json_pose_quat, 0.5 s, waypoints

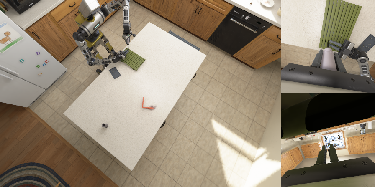R 452 63 95, 24 97 -11, -97 24 0, 12. L 457 80 247, 0 0 -100, -7 -100 0, 34. Base. Camera 1066 -690 1364, -13 27 -95, 85 53 4
{"right": {"position": [0.452, 0.063, 0.095], "rotation": [0.526, -0.458, 0.586, 0.412], "gripper": 0.012}, "left": {"position": [0.457, 0.080, 0.247], "rotation": [0.002, 0.999, -0.037, -0.001], "gripper": 0.034}, "base": [0.000, 0.000, 0.000]}

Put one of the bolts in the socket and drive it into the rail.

{"right": {"position": [0.479, 0.085, 0.078], "rotation": [0.412, -0.524, 0.670, 0.326]}, "left": {"position": [0.459, 0.108, 0.240], "gripper": 0.024}}
